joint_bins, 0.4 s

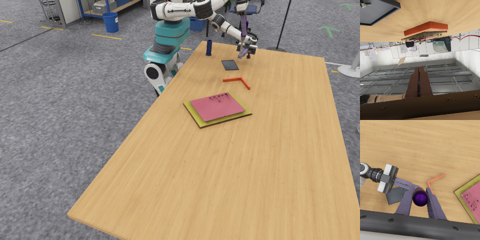R joints 101 23 -81 88 86 -97 65, 537 -81 290, 26 0 -96, 0 -100 0, 32. L joints 52 6 -48 32 132 -82 74, 532 -72 132, -18 -98 -1, 98 -18 0, 3. Torso joints 345. Base. Camera 647 -1538 783, -26 72 -64, 94 34 0

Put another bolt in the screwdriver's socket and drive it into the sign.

129 127 129 126 129 127 127 0 128 128 128 128 128 128 128 7 128 128 128 128
